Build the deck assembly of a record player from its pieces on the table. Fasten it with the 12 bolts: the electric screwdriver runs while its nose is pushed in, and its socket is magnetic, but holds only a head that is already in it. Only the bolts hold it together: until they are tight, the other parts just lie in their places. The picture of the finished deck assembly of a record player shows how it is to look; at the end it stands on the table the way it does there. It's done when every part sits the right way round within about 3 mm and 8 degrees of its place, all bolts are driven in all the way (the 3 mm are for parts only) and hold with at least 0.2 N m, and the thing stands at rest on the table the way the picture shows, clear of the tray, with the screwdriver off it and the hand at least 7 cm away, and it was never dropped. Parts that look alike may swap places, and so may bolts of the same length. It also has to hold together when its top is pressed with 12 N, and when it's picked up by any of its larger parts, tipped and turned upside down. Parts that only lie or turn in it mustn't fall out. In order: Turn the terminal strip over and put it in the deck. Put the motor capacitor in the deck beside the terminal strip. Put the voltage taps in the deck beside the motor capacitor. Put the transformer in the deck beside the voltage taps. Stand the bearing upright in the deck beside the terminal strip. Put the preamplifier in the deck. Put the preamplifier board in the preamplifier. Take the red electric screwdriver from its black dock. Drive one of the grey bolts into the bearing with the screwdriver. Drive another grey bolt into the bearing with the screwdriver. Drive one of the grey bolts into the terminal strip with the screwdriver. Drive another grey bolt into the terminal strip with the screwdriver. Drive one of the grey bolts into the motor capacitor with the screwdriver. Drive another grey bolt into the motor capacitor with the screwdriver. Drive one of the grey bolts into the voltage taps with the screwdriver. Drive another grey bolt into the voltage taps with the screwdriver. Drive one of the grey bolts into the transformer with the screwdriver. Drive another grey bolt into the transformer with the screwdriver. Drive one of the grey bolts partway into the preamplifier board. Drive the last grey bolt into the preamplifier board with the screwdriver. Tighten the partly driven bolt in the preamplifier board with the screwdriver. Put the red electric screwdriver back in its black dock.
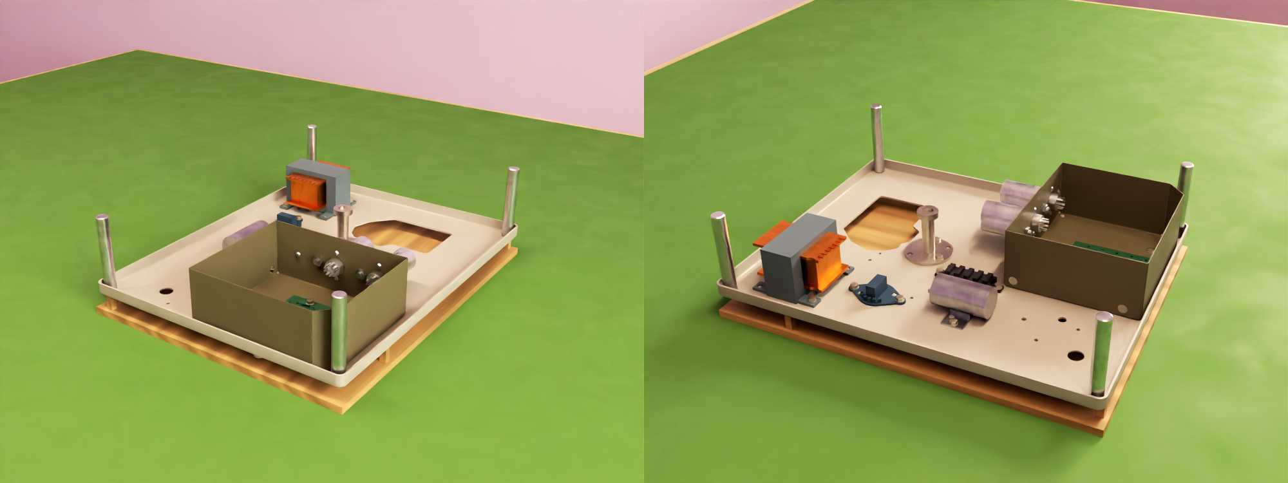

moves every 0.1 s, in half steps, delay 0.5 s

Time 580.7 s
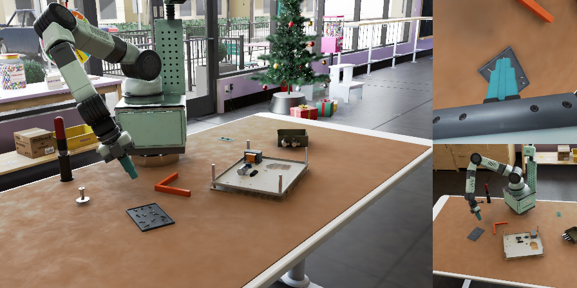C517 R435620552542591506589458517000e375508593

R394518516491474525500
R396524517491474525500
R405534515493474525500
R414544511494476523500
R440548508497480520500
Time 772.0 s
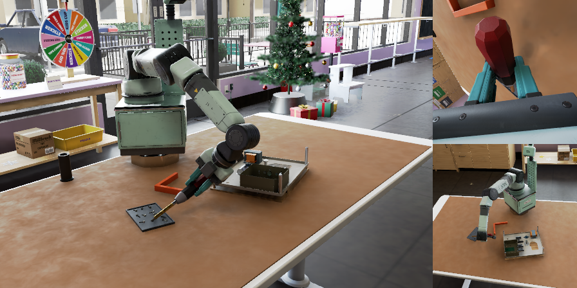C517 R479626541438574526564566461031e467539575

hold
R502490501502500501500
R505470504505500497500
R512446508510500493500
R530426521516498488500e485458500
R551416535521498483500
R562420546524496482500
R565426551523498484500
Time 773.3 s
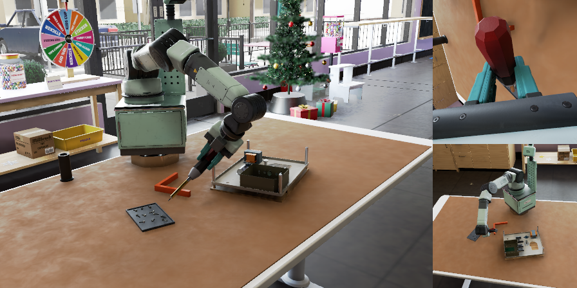C517 R490606549448577537573562474031e464528576

R568458554519498483500
R566462554520498481500e515504506
R562466553520498481500
R562470554517498482500
R564474555517498482500
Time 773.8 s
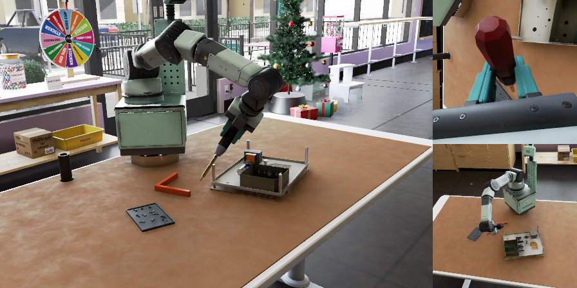C517 R508592563459576551583553486031e469523579

R560478554518500480500
R559482556520500481500
R557488555518498480500
R555496555518498480500
R551502556519498478500
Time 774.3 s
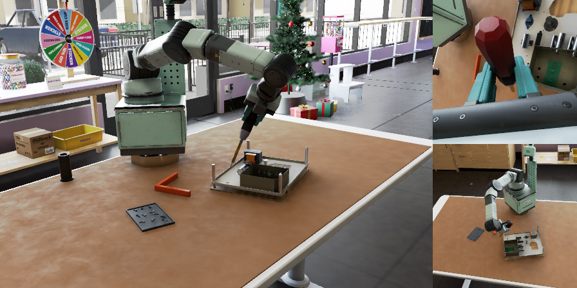C517 R525583578471573562592540496031e473524582

R546512558519500476500
R534528555519500476500e490530485
R522544550519500478500
R498556537516500481500
R483558524513500485500
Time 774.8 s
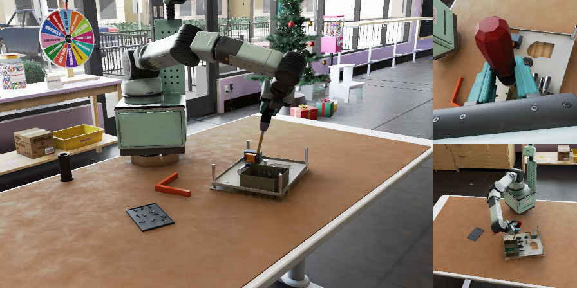C517 R540580592483566573597523503031e478526584

R480548513
R485536508503500497500
R493518504
hold
hold
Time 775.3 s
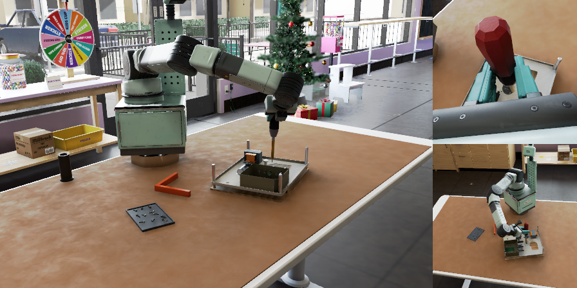C517 R546591604494556582600503505031e476533581

hold
hold
hold
hold
hold
hold
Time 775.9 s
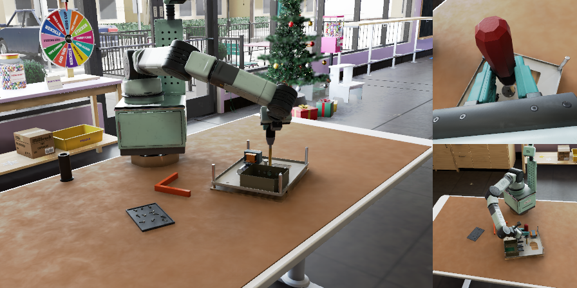C517 R543597606496555583600500505031e472537578

hold
hold
hold
hold
hold
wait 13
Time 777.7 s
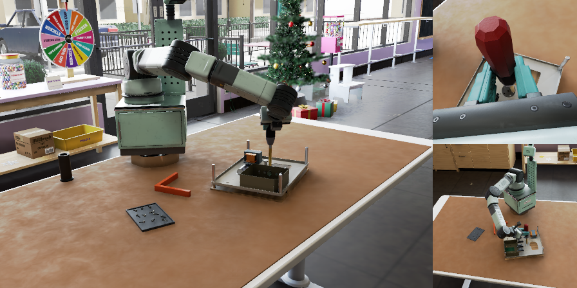C517 R543597606496555583600500505031e472537578

hold
hold
hold
hold
hold
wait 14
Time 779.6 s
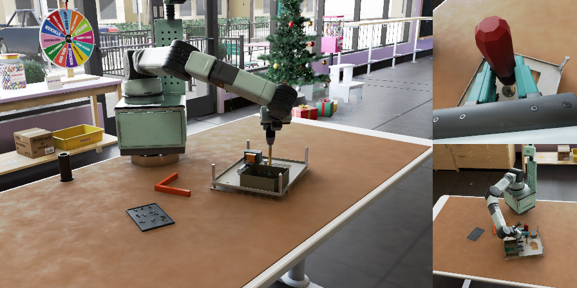C517 R543597606496555583600500505031e472537578

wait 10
R501502498
R501504498
R500508500
R500508500
R500510500
R500498500
hold
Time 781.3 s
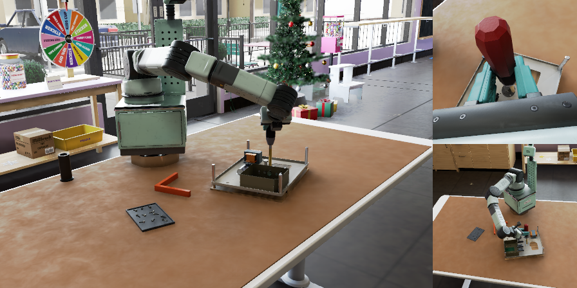C517 R544597606496555583600500505031e472537578

hold
hold
hold
hold
hold
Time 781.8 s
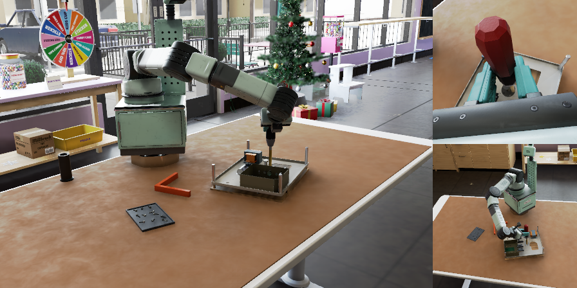C517 R544598606496555583600500505031e473538579

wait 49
R498498499
hold
hold
R498500499
hold
hold
R500502500
R500504500
R500508500
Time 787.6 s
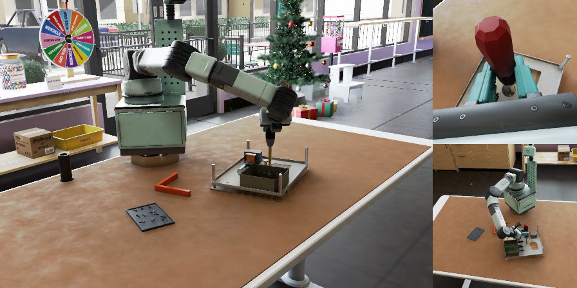C517 R543598606496555583600500505031e472537578

R500510500
R500496500
hold
hold
R500498500
hold
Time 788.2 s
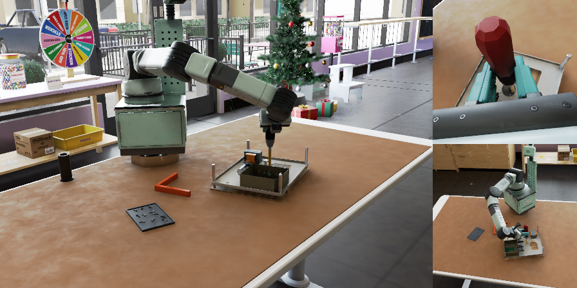C517 R543599606496555584600500505031e472538578

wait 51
R500498500
hold
hold
hold
R500500500
R502500501
R502502501
hold
R498502499
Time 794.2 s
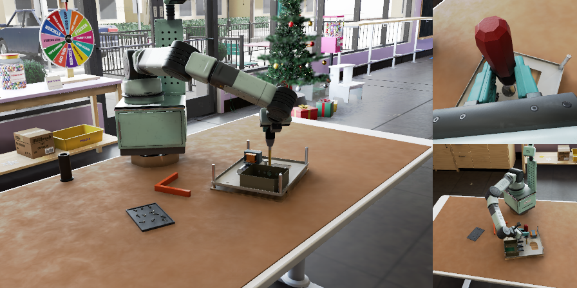C517 R543598606496555583600500505031e472537578

R498504499
R500506500
hold
hold
hold
hold
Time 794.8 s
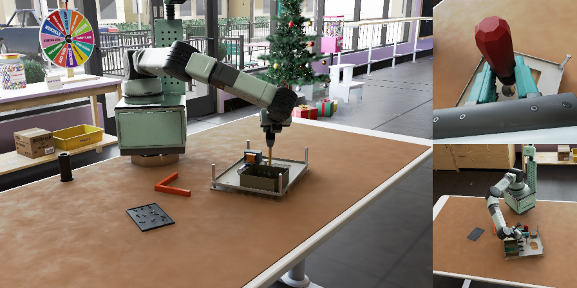C517 R543599606496555583600500505031e473537578

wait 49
R501500498
R501504498
R498508499
R498508499
R500510500
R500508500
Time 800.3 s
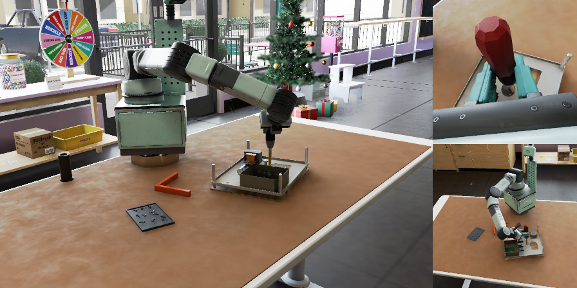C517 R543600606496555583600500505031e473538578

hold
hold
hold
hold
R499508502
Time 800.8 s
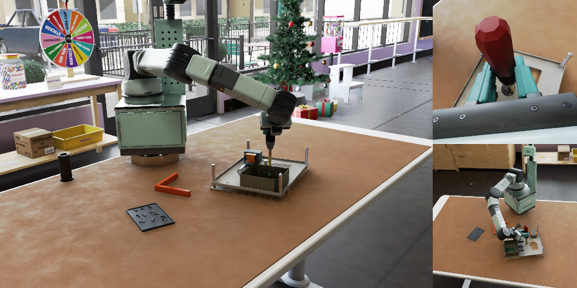C517 R543601606496555584600500505031e473539578

hold
hold
hold
hold
hold
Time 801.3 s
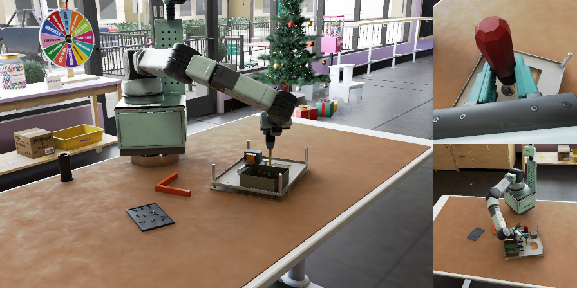C517 R543601606496555584600500505031e473539579

hold
hold
hold
hold
R500508500
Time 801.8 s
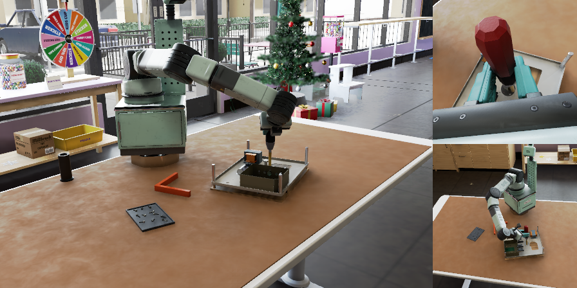C517 R543601606496555584600500505031e473539579

hold
hold
hold
hold
hold
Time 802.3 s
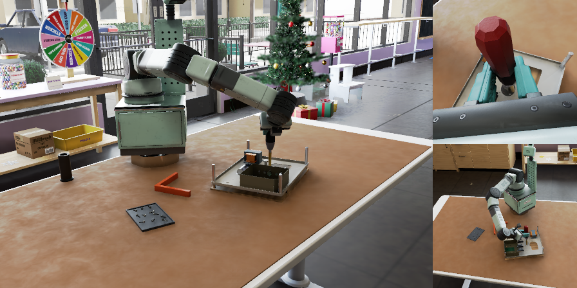C517 R543601606496555584600500505031e473539579

hold
hold
hold
hold
R500508500
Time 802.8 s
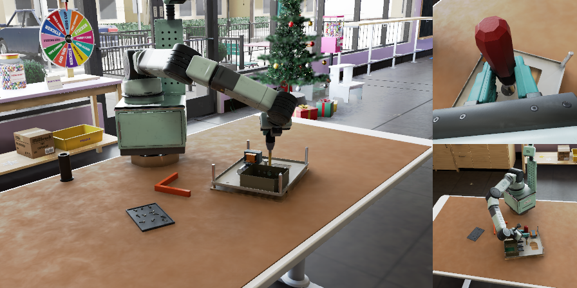C517 R543601606496554584600500505031e473539579

hold
hold
R499506502
hold
hold
